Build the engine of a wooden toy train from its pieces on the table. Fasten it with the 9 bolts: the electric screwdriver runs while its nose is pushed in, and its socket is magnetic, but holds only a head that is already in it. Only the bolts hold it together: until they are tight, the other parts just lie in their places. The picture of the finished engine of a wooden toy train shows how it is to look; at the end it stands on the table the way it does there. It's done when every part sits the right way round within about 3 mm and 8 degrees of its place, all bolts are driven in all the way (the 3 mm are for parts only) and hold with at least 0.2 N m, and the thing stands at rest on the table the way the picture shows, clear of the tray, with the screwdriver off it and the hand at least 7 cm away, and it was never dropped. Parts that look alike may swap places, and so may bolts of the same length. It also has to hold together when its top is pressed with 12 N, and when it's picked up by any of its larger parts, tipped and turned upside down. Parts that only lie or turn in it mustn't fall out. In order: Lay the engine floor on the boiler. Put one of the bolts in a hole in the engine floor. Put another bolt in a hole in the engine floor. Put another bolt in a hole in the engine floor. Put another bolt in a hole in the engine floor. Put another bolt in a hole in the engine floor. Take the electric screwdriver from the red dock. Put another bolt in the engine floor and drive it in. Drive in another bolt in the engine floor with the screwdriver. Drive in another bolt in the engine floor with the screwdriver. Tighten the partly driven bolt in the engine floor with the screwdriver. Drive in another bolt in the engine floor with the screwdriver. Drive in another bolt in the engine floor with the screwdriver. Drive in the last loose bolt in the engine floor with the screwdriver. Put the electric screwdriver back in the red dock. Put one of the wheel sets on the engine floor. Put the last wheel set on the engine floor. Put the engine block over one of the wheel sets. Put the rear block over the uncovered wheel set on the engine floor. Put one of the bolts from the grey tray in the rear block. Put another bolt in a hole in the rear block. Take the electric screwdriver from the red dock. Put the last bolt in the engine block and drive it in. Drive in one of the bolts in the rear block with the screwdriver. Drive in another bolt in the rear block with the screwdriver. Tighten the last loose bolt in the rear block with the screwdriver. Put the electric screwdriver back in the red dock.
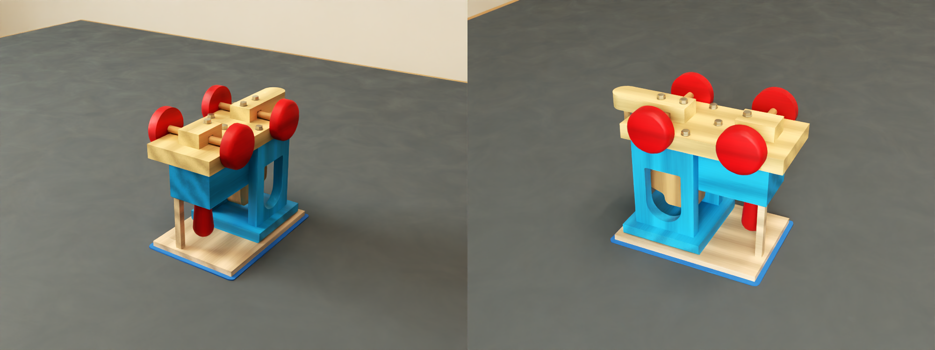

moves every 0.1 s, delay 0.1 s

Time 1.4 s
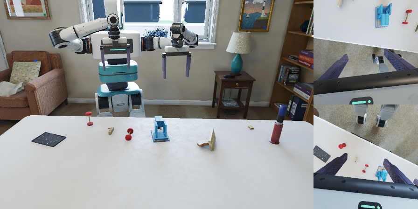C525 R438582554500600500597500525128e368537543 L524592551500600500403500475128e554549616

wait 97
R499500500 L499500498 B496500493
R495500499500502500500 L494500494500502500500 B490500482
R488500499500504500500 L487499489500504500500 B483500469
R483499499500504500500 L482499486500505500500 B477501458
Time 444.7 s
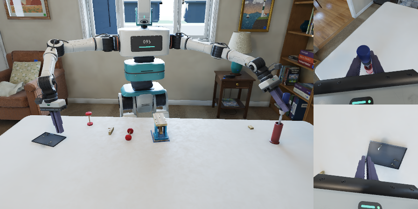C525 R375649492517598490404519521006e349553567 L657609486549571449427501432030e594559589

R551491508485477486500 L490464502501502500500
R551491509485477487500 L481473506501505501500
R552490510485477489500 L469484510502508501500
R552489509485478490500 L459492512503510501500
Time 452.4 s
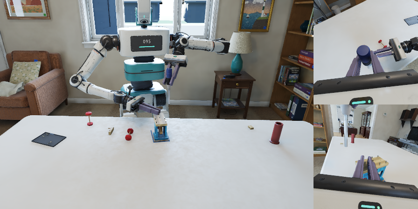C525 R500632517589515456456499410013e372607574 L511595526468571438412501547030e601557598

hold
hold
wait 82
R500499501
R500497501
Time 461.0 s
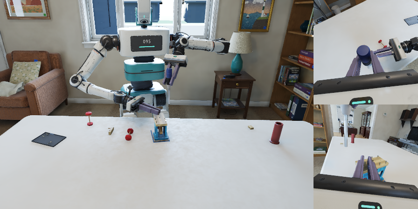C525 R500632517589515457456499410013e372607574 L511595526468571438412501547030e601557598

R500495499500500500497
R499493497500500501506
R497493494501500502490
R494499490502500503500
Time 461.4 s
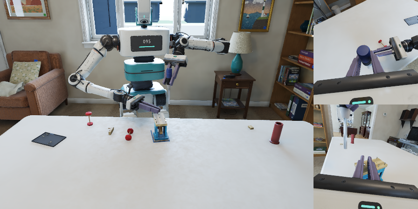C525 R500629515588516456456499410003e370602569 L511595526468571438412502547030e601557598

R493504489503500503500
R495508493502500503500
R498511497
R499510499
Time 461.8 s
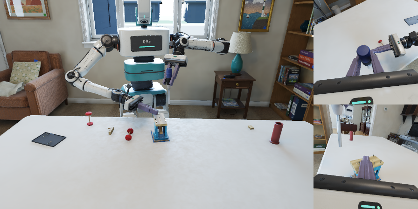C525 R498632512588521457456499410000e370599566 L511595526468571438412501547030e601557598

R500507500
R500505499
hold
hold
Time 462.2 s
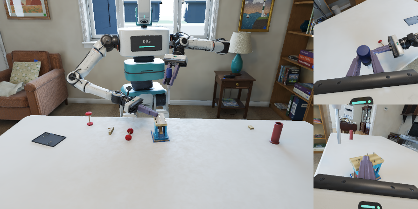C525 R498634512588520457456499410000e371602568 L511595526468571438412502547030e601556598

hold
hold
hold
hold
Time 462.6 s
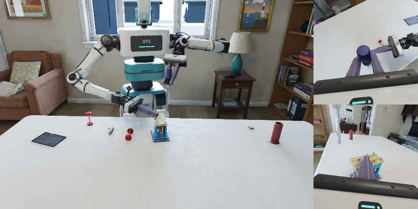C525 R498634512588520457456499410000e371602568 L511595526468571438412502547030e601557598

L498500498
L494501494
L488503488
L480505482
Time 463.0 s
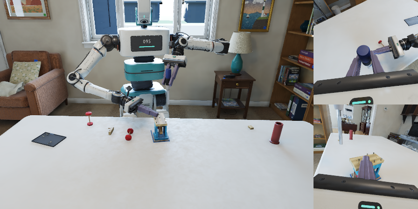C525 R498634512588520457456499410000e371602568 L509595524468571438412502547030e600557596

L476506477
L476507477
L480507481
L487509488
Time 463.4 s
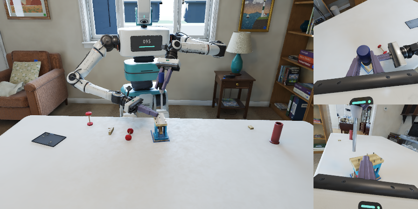C525 R498634512588520457456499410000e371602568 L498599514468572438412502547030e589559583

L494508494
L498506498
L500503499
L500501500
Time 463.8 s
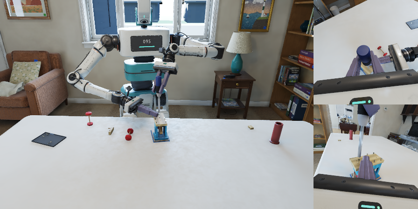C525 R498634512588520457456499410000e371602568 L496602512468571438412502547030e588561582

hold
hold
hold
hold
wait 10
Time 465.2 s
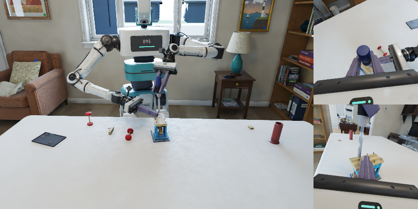C525 R498634512588520457456499410000e371602568 L496602512468571438412502547030e588561582

hold
hold
hold
hold
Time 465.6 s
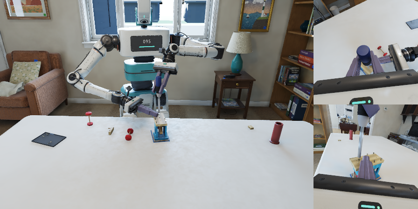C525 R498634512588520457456499410000e371602568 L496602512468571438412502547030e588561582

hold
hold
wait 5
L500501500
L499502500
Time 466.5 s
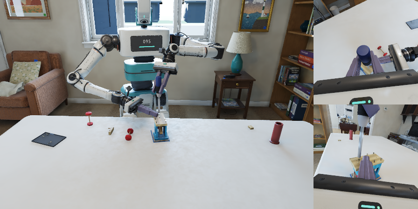C525 R498634512588520457456499410000e371602568 L496602512468571438412502547030e588561582

L499503500
L499502500
L500502500
L500502500
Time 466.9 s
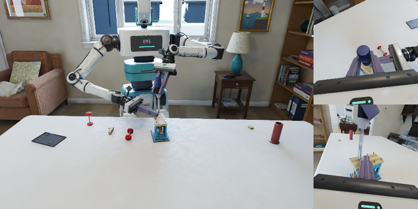C525 R498634512588520457456499410000e371602568 L496603512468571438412502547030e587562581

L500503500
L500503500
L500504501
L500505500500500501500
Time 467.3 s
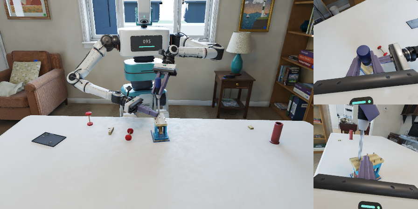C525 R498634512588520457456499410000e371602568 L496604512468571437412502547030e587563581

L500506500
L500506500
L500507500
hold
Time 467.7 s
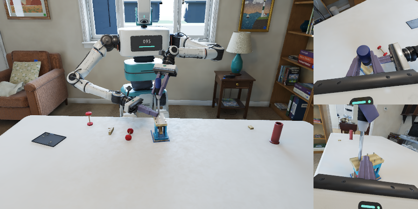C525 R498634512588520457456499410000e371602568 L496605512467571437412501547030e588563582

L500506499
L501506499
hold
hold
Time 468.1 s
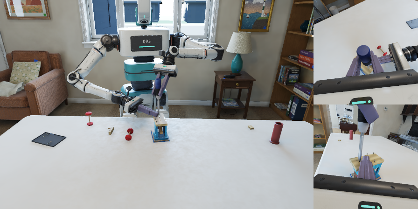C525 R498634512588520457456499410000e371602567 L496605512467571438412501547030e587563582

hold
hold
hold
L500506499
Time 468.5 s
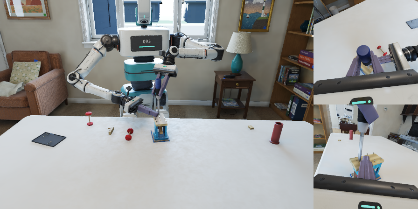C525 R498634512588520457456499410000e371602568 L496605512467571438412501547030e588563582

L500507500
hold
hold
L501506499
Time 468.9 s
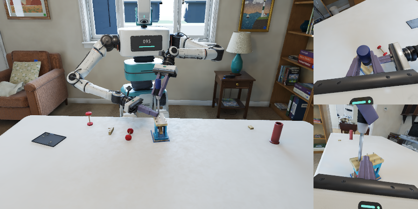C525 R498634512588520457456499410000e371602568 L496605512467571437412501547030e587564582

hold
hold
hold
hold
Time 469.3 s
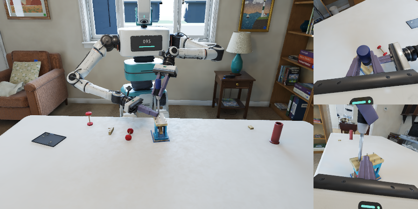C525 R498634512588520457456499410000e371602568 L496605512467571437412501547030e588564582

hold
hold
hold
hold
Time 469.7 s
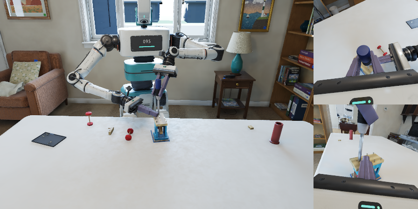C525 R498634512588520457456499410000e371602568 L496605512467571437412501547030e588564582

L501502500
L501500500
hold
hold
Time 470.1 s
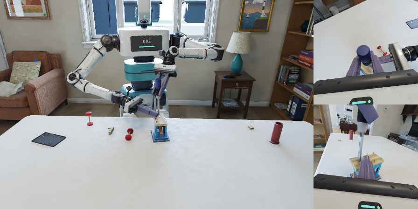C525 R498634512588520457456499410000e371602568 L496605512467571437412501547030e588564582

hold
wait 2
R500499500
R500497500
hold
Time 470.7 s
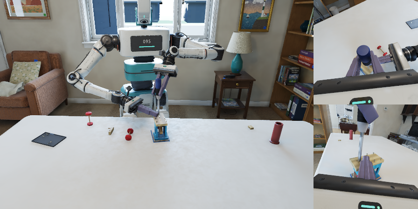C525 R498634512588520457456499410000e370601567 L496605512467571437412501547030e588563582

hold
R499500500
hold
R500500500
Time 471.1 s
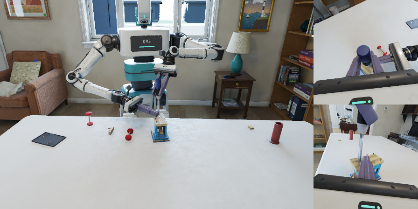C525 R497633512588521457456499410000e370600566 L496605512467571437412501547030e588563582

L501502500
L501500500
L500500500
hold
L499500500
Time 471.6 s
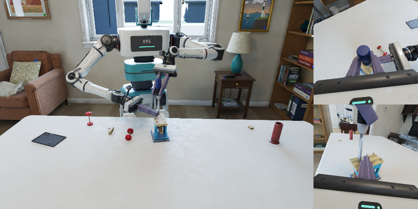C525 R497633512588521457456499410000e370600566 L496605512467571437412501547030e588563582

L499501500
L500502500
L500503500
L500505500
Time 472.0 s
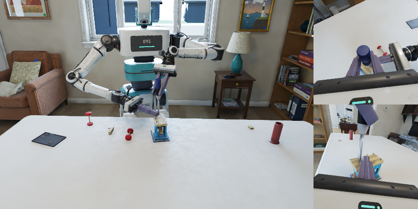C525 R497633512588521457456499410000e370600566 L496605512467571437412501547030e587563582

L500507500
hold
hold
hold
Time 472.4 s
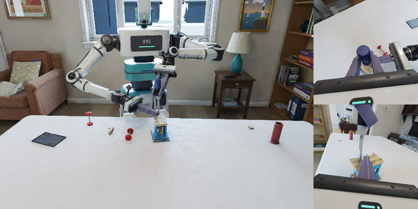C525 R497633512588521457456499410000e370600566 L496606512467571437412501547030e587564582

hold
hold
hold
hold
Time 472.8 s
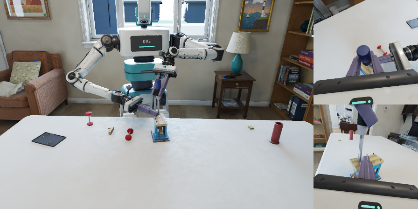C525 R497633512588521457456499410000e370600566 L496606512467571437412501547030e587564582

hold
hold
hold
L500502500
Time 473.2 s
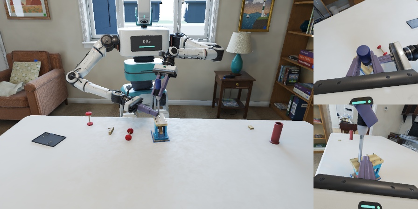C525 R497633512588521457456499410000e370600566 L496606512467571437412501547030e587564582

L499501500
L499501500
hold
hold
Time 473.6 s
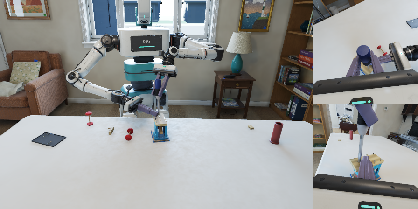C525 R497633512588521457456499410000e370600566 L496605512468571437412501547030e587564582

hold
hold
R500501500
R500502500
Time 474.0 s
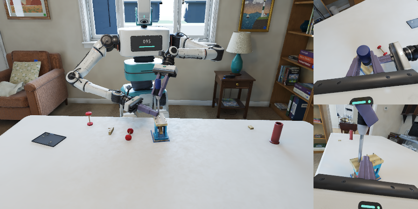C525 R497633512588521457456499410000e370600566 L496605512468571437412501547030e587564582

R500503500
R500504499
R500503499
hold
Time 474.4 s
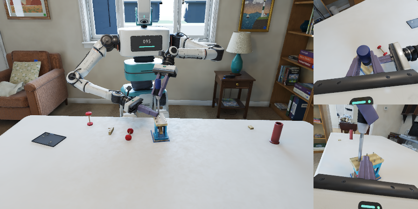C525 R497634512588520457456499410000e371602568 L496605512468571437412502547030e587564582

hold
hold
hold
hold
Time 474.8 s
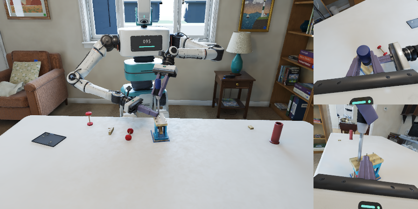C525 R497634512588520457456499410000e371602568 L496605512468571437412502547030e587564582

hold
hold
hold
hold
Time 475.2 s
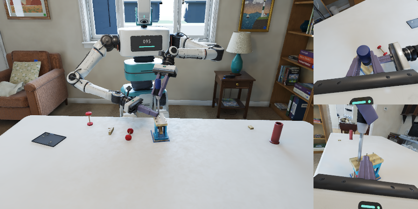C525 R497634512588520457456499410000e371602568 L496605512468571437412502547030e587564582

hold
hold
hold
hold
hold
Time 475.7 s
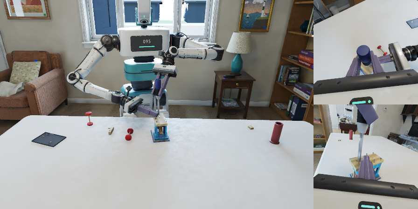C525 R497634512588520457456499410000e371602568 L496605512468571437412502547030e587564582

hold
hold
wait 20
L500501500
L500499500
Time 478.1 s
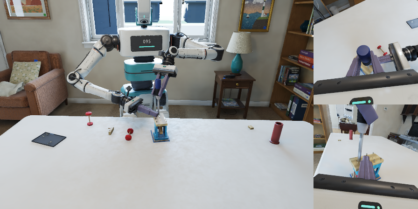C525 R497634512588520457456499410000e371602568 L496605512468571437412502547030e587564582

L500495500
L500490500
L500483499
L500480498
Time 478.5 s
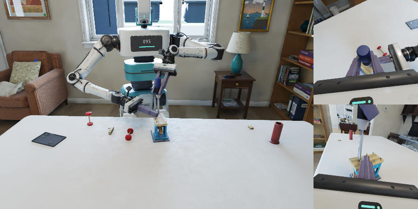C525 R497634512588520457456499410000e371602568 L496602512467571438412501547030e587562581

L499480492
L498484487
L497491479
L496496473
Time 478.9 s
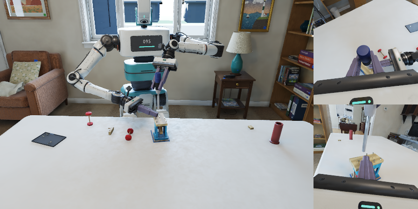C525 R497634512588520457456499410000e371602568 L495595506467571438412501547030e585558579

L496499470
L496501470
L496504473
L498508478
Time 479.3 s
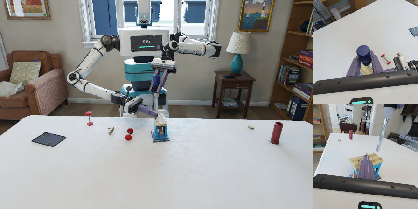C525 R497634512588520457456499410000e371602568 L493596493467571438412501547030e579558574

L499512486
L500514493
L500511498
L500507500
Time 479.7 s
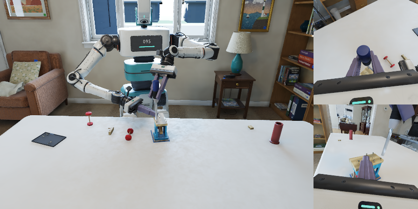C525 R497634512588520457456499410000e371602568 L493601489467571437412501547030e577561573

L500503500
hold
hold
hold
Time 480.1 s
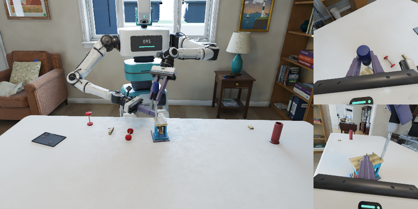C525 R497634512588520457456499410000e371602568 L493602489467571437412501547030e577561573

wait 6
L500500500
L501501500
L501502501
L500503501
